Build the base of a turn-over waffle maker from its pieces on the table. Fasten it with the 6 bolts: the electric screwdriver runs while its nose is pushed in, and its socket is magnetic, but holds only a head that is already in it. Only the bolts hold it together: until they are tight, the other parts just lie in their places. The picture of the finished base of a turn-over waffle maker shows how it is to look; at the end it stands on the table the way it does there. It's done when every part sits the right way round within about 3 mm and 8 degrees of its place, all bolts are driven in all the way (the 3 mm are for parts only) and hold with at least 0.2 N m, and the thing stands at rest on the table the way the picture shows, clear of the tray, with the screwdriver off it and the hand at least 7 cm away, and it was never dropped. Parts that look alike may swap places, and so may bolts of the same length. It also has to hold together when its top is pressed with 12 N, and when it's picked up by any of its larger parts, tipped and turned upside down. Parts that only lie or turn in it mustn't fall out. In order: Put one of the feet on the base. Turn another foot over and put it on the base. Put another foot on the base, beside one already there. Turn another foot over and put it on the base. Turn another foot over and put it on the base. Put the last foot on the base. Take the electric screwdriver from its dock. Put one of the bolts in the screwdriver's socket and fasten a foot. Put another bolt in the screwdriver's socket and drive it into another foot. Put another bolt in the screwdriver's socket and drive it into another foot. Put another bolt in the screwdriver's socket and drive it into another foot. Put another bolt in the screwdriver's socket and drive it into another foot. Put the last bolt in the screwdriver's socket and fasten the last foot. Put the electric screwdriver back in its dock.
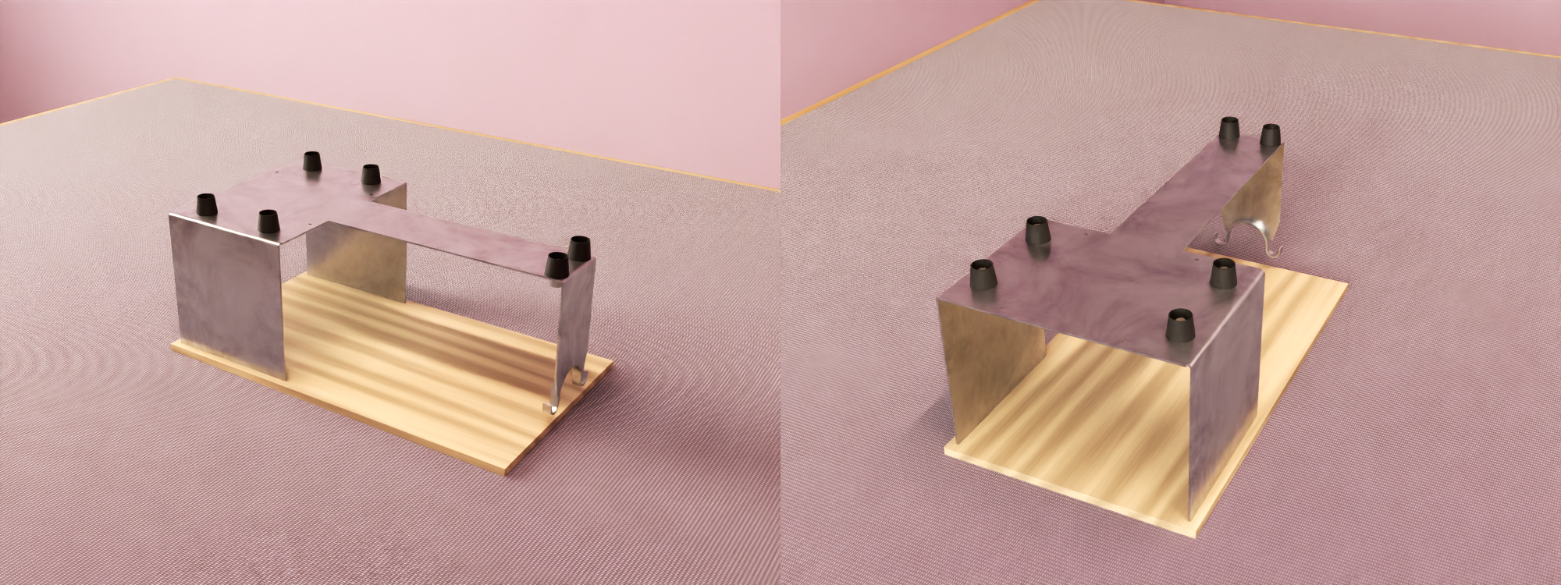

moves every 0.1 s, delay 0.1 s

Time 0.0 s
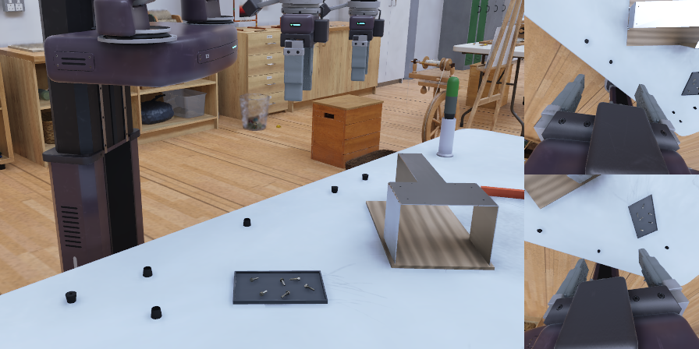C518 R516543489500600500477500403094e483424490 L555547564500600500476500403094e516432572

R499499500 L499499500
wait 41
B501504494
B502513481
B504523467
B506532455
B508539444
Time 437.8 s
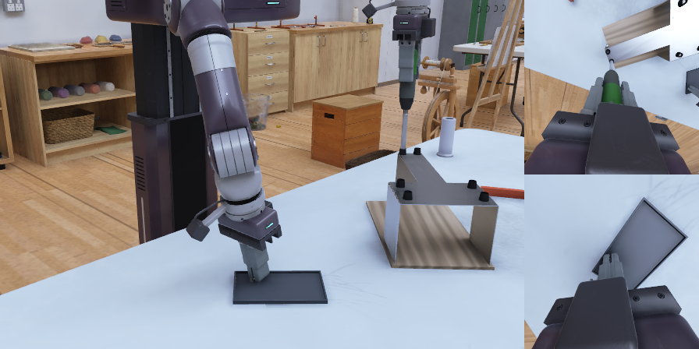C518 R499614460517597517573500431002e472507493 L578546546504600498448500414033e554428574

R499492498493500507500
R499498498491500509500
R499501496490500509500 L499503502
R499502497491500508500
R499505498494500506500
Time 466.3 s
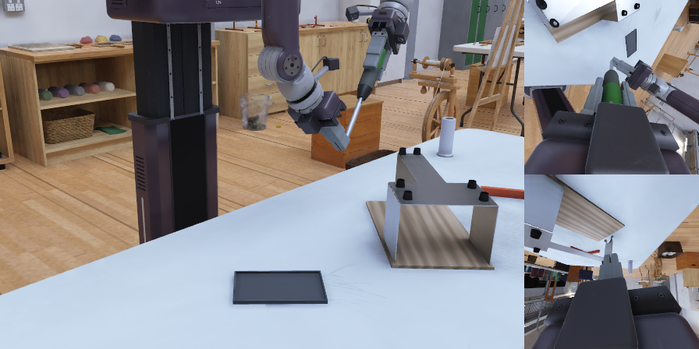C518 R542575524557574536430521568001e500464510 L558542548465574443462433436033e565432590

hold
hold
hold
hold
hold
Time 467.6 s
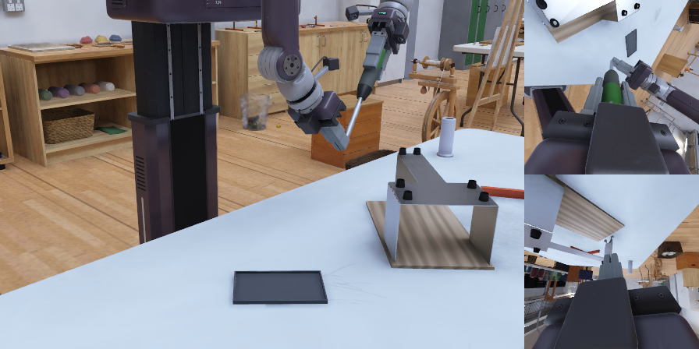C518 R542575524557574536430521568001e500464510 L558542548466574443461433436033e565432590

hold
hold
hold
R499500501500500500514
R499500501500500500509
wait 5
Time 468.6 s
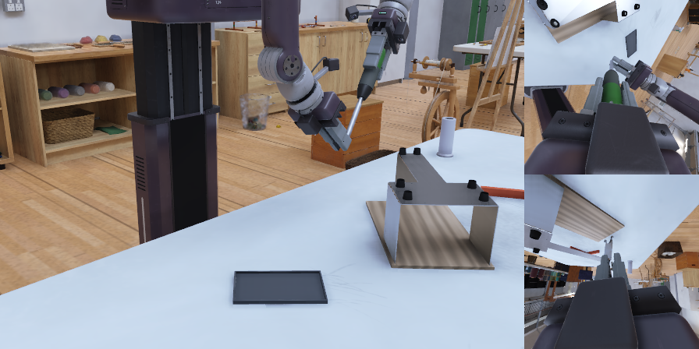C518 R542575524557574536430521568010e500464510 L558542548466575443461433436033e565432590

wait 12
R499499500500500500524
R493496495499499500500 L503494502502500499500
R484492487496497501500 L509488504505500497500
R477489481489488503500 L516484499511500493500
R474487477480477506500 L524483492518500489500
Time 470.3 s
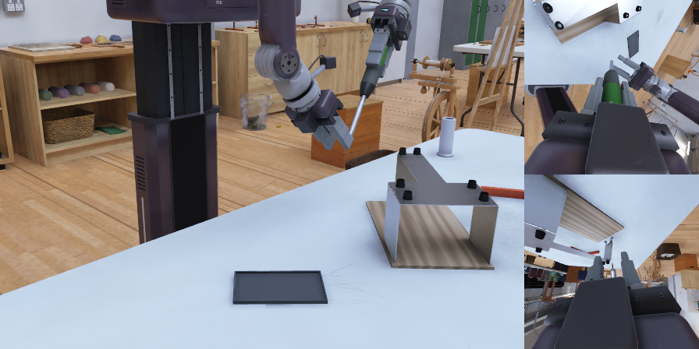C518 R539574521556575535429522567034e498462508 L560540549467577446460437434033e564429591

R473486476476470508500 L530484489522500486500
R474487477477466510500 L534486490522499484500
R475487477479465512500 L537492495521499484500
R476486477481464513500 L539499501521499484500
R476486478484463513500 L532505504517499486500
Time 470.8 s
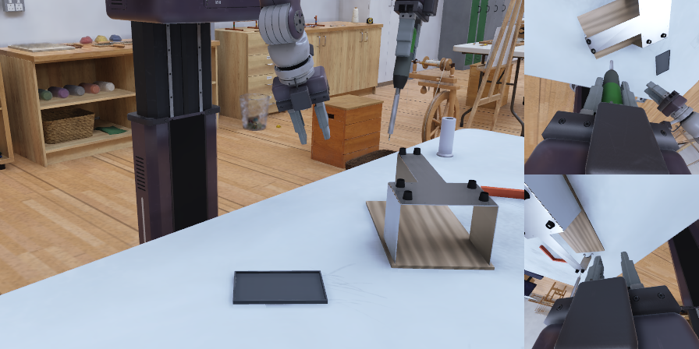C518 R525567508527593524404525510034e495446508 L576534545489597480449478417032e555420583

R476487478487463514500 L520510504510500491500
R476498478488464511500 L509508503505500495500
R479516478488465506500 L502503502
R484526483490471501500 L499498501
R490526490493481498500
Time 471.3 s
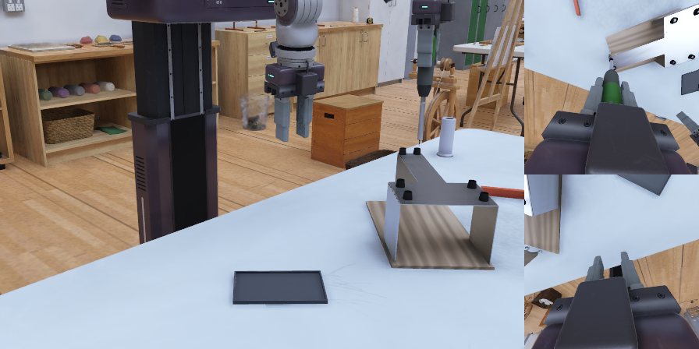C518 R513566496498600507418502443034e497442508 L587538546504600498448500414033e556425578

R495517495495490497500
R498507499
hold
hold
hold
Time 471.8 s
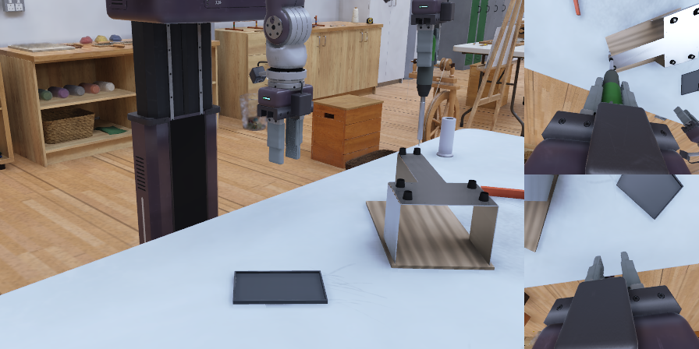C518 R510574493500600500430500429034e498448506 L586538546504600498448500414033e556424578

hold
hold
R499499500500499500500
hold
hold
hold
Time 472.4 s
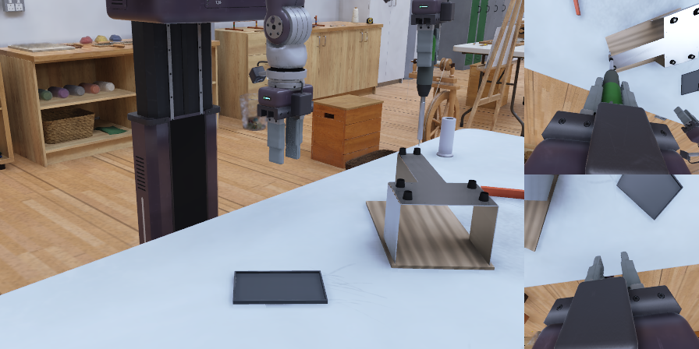C518 R510573493500600500430500428034e498448506 L586538546504600498448500414033e556424578

hold
L499499501
L498501502
L498503503
L498504503
L498504502
L499503501
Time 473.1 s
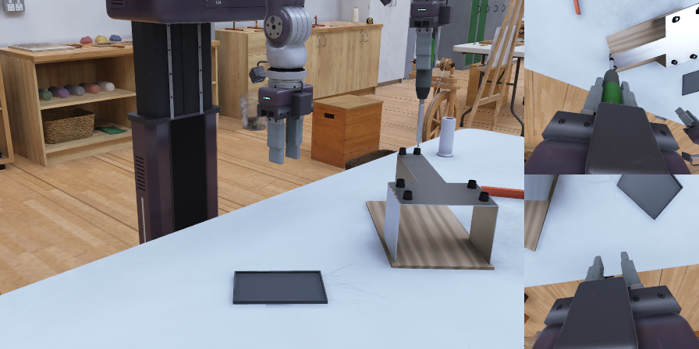C518 R510573493500600500430500428034e498448506 L586540546504600498448500414033e556425577

L499502500
L499501500
hold
L499499501
hold
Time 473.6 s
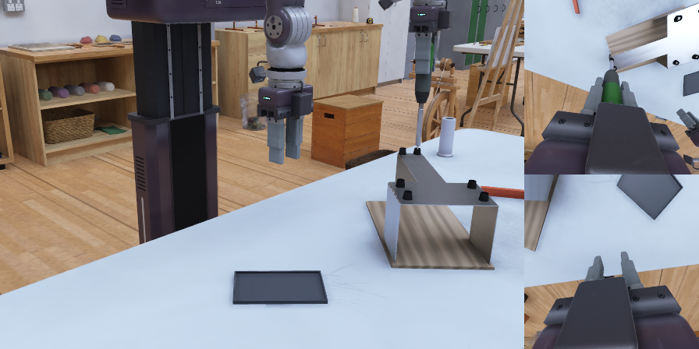C518 R510573493500600500430500428034e498448506 L586542546504600498448500414033e557427577

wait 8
L499499501
L499500501
L499501501
hold
L499500501
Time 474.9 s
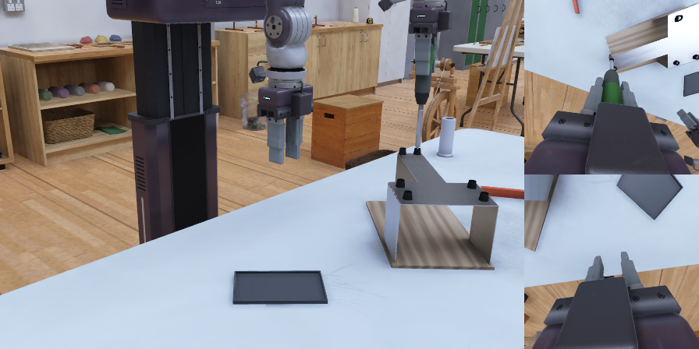C518 R510573493500600500430500428034e498448506 L586542546504600498448500414033e557427576

L499500501
L499500501
hold
L499499500
hold
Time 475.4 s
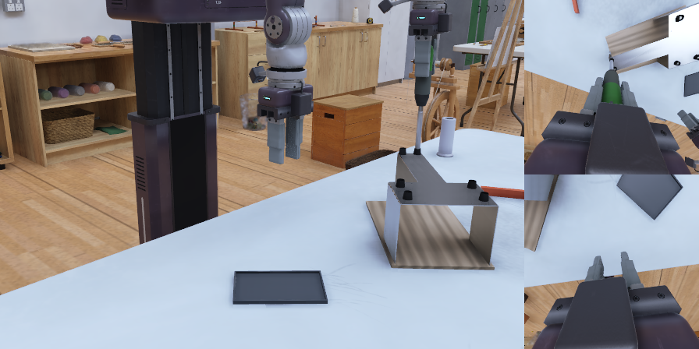C518 R510573493500600500430500428034e498448506 L586543546504600498448500414033e557428576

hold
L499499501
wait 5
L500499502
L501500502
L501500502
